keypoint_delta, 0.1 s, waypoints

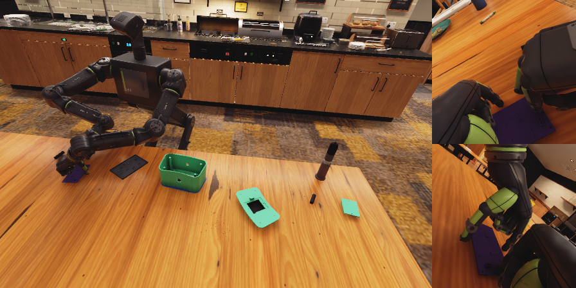R -597 729 800, -22 90 -37, -47 -43 -77, 0, tips 21 44 80, 17 49 125, 6 44 75, -10 40 67, -22 39 60. L -596 729 741, 0 99 17, 100 0 -3, 52, tips 15 -1 124, 15 -92 125, 6 -43 74, -10 -40 66, -21 -39 60. Base. Camera 748, 3 59 80, 100 -5 0

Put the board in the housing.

R499504499501501502500501502t500500500i499501501m500500500r500500500l500500501 L500505500503501501494500503t500500500i501500500m500500500r500500499l500500500 B500500499
